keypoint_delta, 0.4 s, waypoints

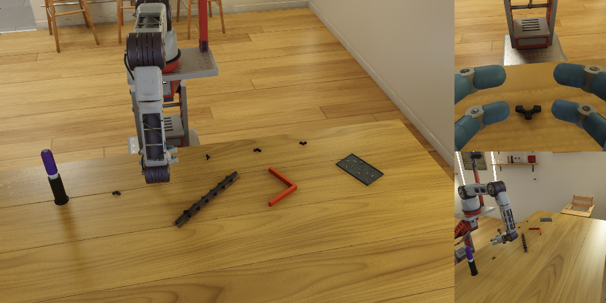R -248 1080 1271, -13 44 89, 99 0 14, 38, tips 18 -27 131, 18 27 131, -18 27 131, -18 -27 130. Base. Camera 1125, 0 64 76, 100 -1 0

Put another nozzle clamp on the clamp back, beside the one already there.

R493526505509499503500498499t500500500i500500500m500500500r500500500
